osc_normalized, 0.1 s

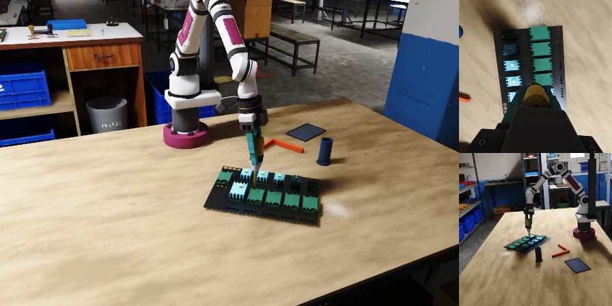R 427 72 126, 15 14 -98, 68 -73 0, 37. Camera 1222 -380 621, -80 37 -47, 41 91 2

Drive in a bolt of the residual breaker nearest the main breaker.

[0.000, 0.000, 0.000, 0.000, 0.000, 0.000, 0.98]
